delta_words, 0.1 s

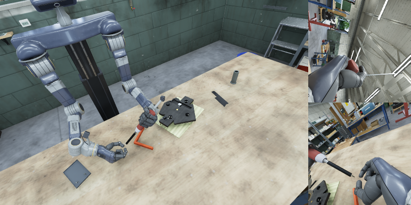R -230 671 397, 73 38 57, 57 11 -81, 1, tips 17 35 106, 18 59 107, 7 44 73, -10 41 64, -21 39 60. L -115 456 433, -47 -81 -35, -52 -7 85, 0, tips 36 -63 103, 20 -35 71, 5 -34 70, -9 -31 65, -22 -30 62. Base. Camera 829, -8 68 73, 99 12 0

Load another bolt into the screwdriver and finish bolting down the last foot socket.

R left 5 down 2 near 2 tipaway 0 open 1t500500500i500500500m500500501r500500501l500500500 L right 3 up 4 away 1 open 1t498497499i502491485m499487489r498487490l500491484 B500500500
